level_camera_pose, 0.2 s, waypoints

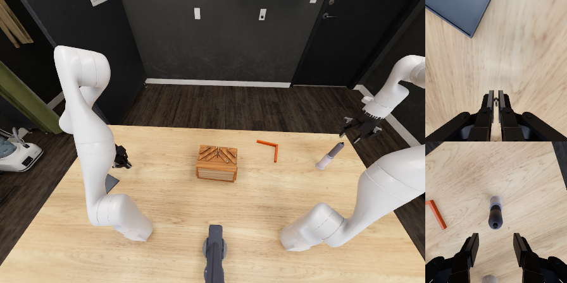R 626 552 488, -1 100 0, 84 0 -55, 50. L -454 740 454, 29 95 -6, -12 10 99, 6. Camera 1581, 0 77 64, 100 0 0
R656638372499600500584500445050 L386685363529595494488510599006

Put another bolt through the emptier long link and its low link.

L392683366535593493510504599000
